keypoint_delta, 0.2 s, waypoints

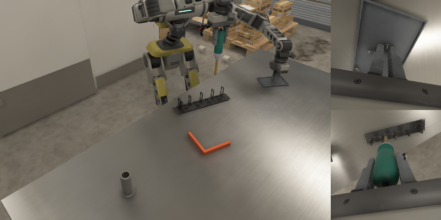R 230 484 1087, 0 100 0, -91 0 -40, 36. L 617 815 1302, 0 100 -1, 20 -1 -98, 10. Base. Camera 1590, 0 62 78, 100 0 0

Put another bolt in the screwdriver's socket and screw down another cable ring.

R500499500491500496509499505 L500500500501500496499500504 B500500500
